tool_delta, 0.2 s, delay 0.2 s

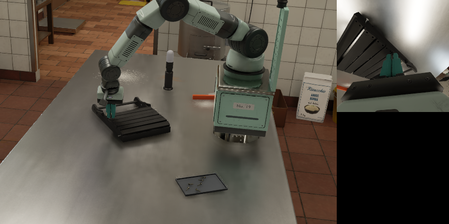R -177 803 1677, 0 95 30, -100 0 0, 6. Camera 874, 3 42 91, 100 -6 0

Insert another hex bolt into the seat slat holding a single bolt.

R507500505500500500499
